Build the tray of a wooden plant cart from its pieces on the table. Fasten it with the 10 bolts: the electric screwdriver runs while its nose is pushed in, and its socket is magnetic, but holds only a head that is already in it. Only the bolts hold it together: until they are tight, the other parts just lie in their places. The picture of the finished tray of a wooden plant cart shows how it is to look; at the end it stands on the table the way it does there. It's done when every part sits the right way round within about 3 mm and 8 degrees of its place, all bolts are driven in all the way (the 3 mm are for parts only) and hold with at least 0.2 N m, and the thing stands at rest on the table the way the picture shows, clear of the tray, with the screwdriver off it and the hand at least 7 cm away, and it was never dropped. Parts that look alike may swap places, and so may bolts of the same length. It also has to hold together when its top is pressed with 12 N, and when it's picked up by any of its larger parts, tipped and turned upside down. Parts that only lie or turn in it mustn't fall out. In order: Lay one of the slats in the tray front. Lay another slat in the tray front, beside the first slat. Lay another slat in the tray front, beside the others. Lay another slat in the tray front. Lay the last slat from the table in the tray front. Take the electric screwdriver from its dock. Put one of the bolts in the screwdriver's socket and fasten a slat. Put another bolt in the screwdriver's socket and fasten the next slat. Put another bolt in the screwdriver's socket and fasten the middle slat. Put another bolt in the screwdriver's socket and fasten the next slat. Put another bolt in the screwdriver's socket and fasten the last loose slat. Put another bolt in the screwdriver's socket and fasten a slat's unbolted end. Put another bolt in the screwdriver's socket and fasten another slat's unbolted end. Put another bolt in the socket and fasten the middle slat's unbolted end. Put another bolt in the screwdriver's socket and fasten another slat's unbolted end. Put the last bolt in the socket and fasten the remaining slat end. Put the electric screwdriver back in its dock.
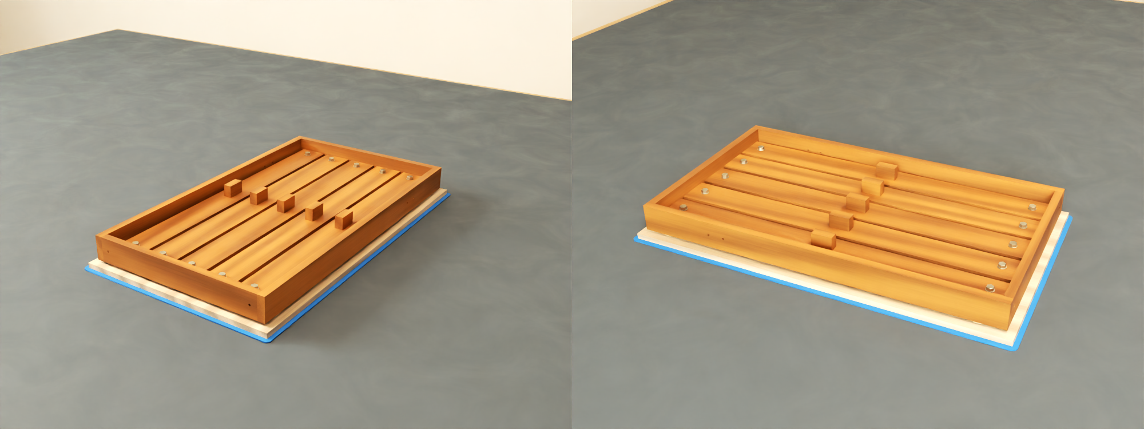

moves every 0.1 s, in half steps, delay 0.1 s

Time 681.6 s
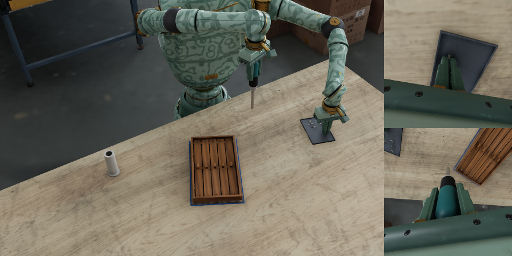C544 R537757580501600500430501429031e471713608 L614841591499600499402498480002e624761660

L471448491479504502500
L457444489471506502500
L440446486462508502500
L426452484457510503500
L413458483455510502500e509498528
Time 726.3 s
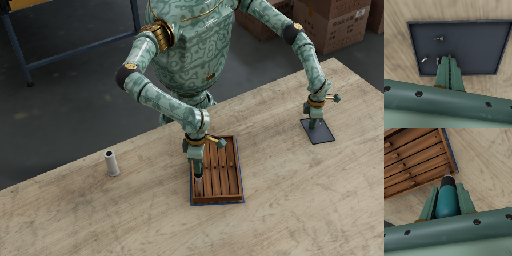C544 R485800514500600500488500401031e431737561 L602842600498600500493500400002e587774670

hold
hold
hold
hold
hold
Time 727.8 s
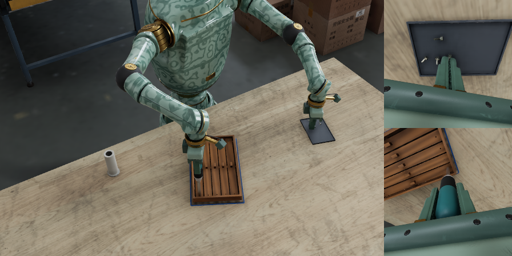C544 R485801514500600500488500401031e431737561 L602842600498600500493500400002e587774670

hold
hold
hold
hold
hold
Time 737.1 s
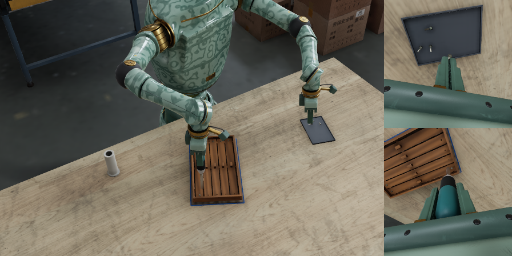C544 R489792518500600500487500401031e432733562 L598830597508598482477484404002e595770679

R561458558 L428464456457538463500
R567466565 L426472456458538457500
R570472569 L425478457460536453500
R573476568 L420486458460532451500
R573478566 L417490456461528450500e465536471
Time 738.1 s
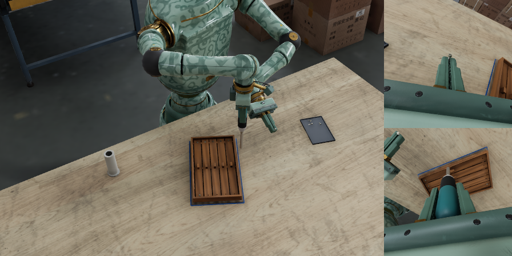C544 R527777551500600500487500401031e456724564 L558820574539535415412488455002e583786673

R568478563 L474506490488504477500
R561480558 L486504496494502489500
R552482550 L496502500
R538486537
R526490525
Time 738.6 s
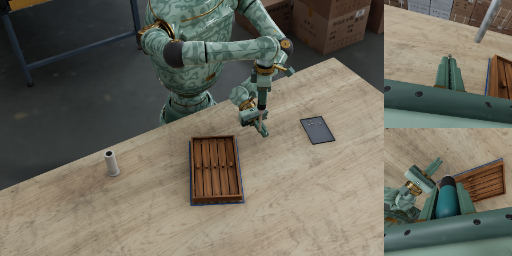C544 R545772568500600500487500401031e473721570 L551822571540518410409499459002e577790670

R512494512
R502496505
hold
hold
hold
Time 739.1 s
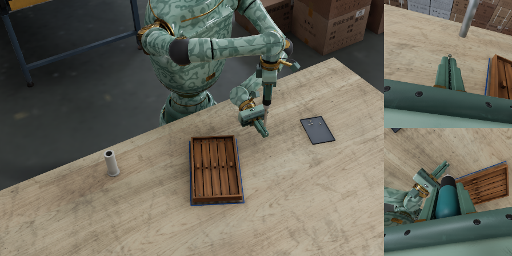C544 R549771571500600501488501401031e477720572 L551822571540518410409499459002e577790670

hold
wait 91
R502502501499506497500
R506512501498520499500
R506522501500532500500
R507526503500538500500
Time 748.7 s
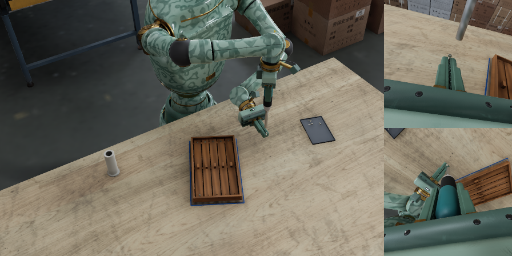C544 R550774571500600500477500403031e477721572 L551822571540518410409499459002e577790670

R505526502500534500500
R504520502500522500500
R501512503500510500500
R499508502
R499504502500496500500
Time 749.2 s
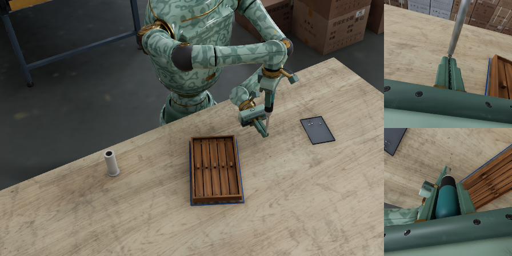C544 R551780571500600500456500410031e479725571 L551822571540518410409499459002e577790670

R499502502500486500500
R499500502500480500500
R497500501500478500500 L499496502498500499500
R497500501500486500500
R499500502500502500500
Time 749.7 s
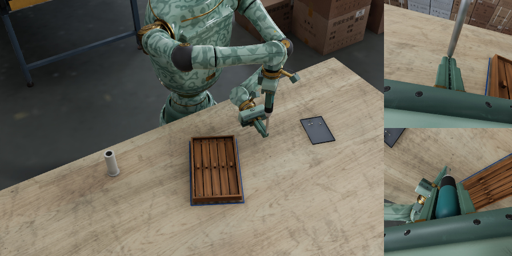C544 R551781571500600500470501405031e479726571 L551822571540518410409499459001e577790670

R499500502500510500500
hold
hold
hold
hold
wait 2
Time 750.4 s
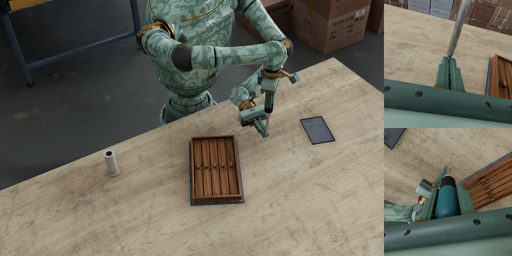C544 R551781571501600500466501406031e479726571 L551822571540518410409499459001e577790670

hold
hold
hold
hold
hold
hold
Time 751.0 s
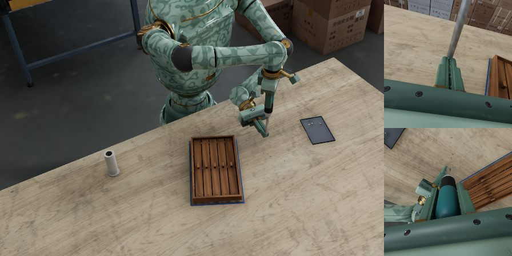C544 R551781571500600501466501406031e479726571 L551822571540518410409499459001e577790670

R500496500
hold
hold
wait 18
L497500501500500500514
L497500501500500500506
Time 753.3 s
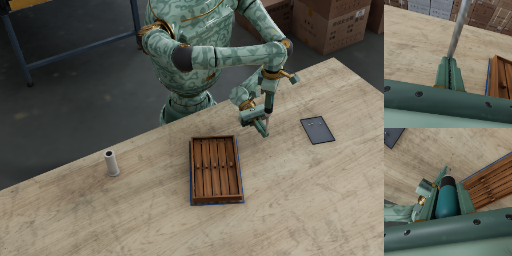C544 R551781571500600501466501406031e479726571 L551822571540518410409499459007e577790670

R499496502498500499500 L500498500500500500495
hold
L500498500500500500496
L499498502
hold
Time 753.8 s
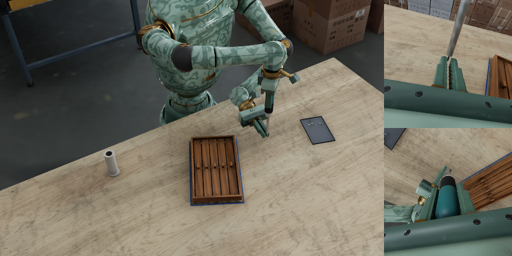C544 R551781571501600500466500406031e479726571 L551822571540518410409499459004e577790670

R499492502
R499486502
R499478502
R498472504
R498476504
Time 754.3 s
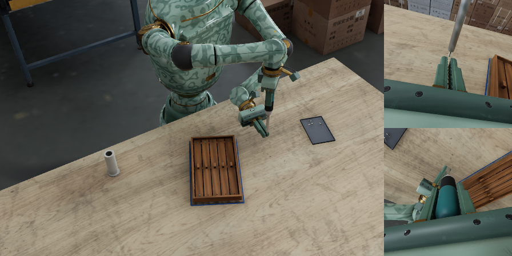C544 R551778571501600500466500406031e479725571 L551822571540518410409499459004e577790670

R499482502
R500488500
hold
hold
hold
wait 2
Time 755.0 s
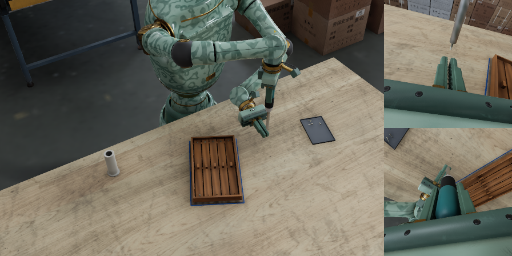C544 R551775571501600500466500406031e479723572 L551822571540518410409499459004e577790670

hold
hold
hold
hold
hold
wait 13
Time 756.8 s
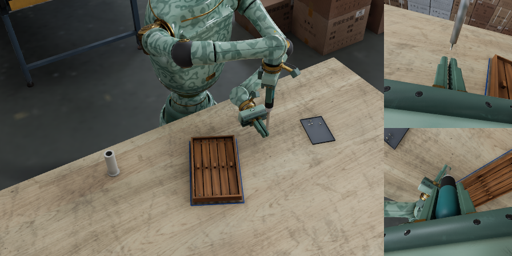C544 R551775571501600500466500406031e479723572 L551822571540518410409499459004e577790670

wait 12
R497496501
R492498494 L499500508503500499500
R481500483 L501500518504500500500
R469506471 L510502526509500504500
R458510461 L521506531519500506500e536480518
R447512452 L541510536529502509500
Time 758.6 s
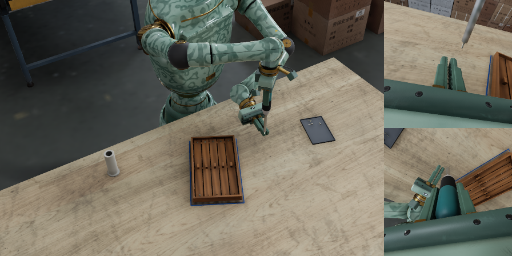C544 R548776567501600500466500406031e475723570 L552822575540522411409500459004e579790672

R438514443 L557512539536502512500
R436514438 L570510540542502514500
R435516436 L577508539547502517500
R433514435 L580508541549502518500
R431514434 L582506541549504518504
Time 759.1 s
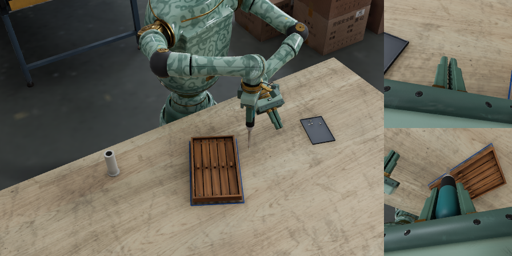C544 R531781551501600500466500406031e459726564 L568826585533556424408503462004e595776680

R430514436 L583506544549504518500
R432516437 L583506544549502518503
R432516437 L583508544549504518500
R430516436 L579512544548504520500
R434516437 L575516543546504519500
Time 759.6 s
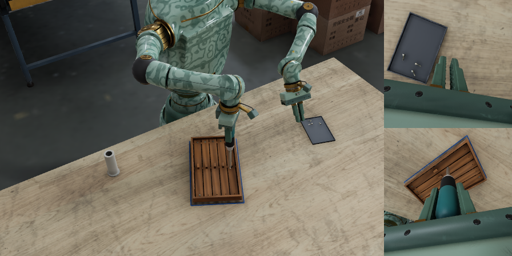C544 R512786533501600500466500406031e445730561 L591828596519588457406504467009e602758686

R437518436 L571522543546504521500
R445516447e482506501 L559522535540504518500
R455508458 L545518527531504514500
R465502471 L531514523523502508500
R476502480 L519514517515502505500
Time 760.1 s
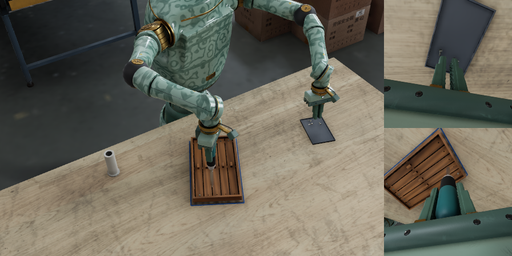C544 R495791517501600500466500406031e438733561 L609833606501600492404499472009e598758680

R489500491
R496498498 L503500503502500501500
hold
hold
hold
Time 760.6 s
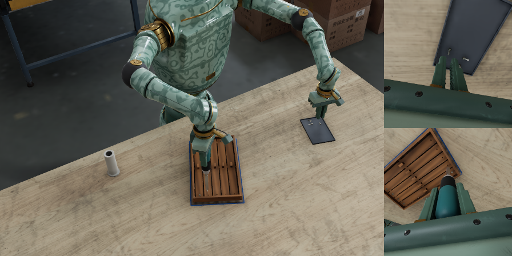C544 R492792514501600500466500406031e437734561 L611835608498600499404498473009e596760677

hold
hold
hold
hold
hold
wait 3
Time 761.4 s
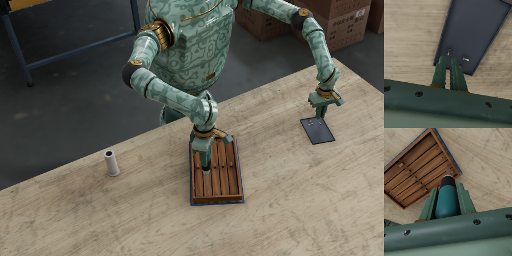C544 R492792514501600500466500406031e437734561 L611835608498600499404498473009e596760677

hold
hold
hold
hold
hold
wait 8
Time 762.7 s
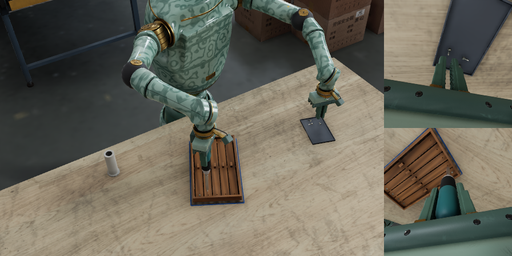C544 R492792514501600500466500406031e437734561 L611835608498600499404498473009e596760677

hold
hold
hold
hold
hold
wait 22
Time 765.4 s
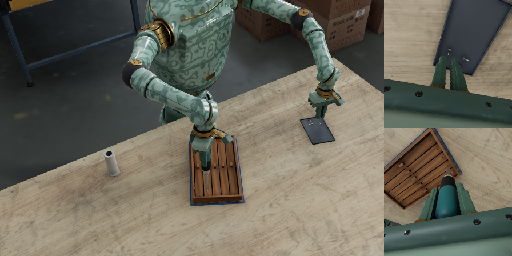C544 R492792514501600500466500406031e437734561 L611835608498600499404498473009e596760677

hold
hold
hold
hold
hold
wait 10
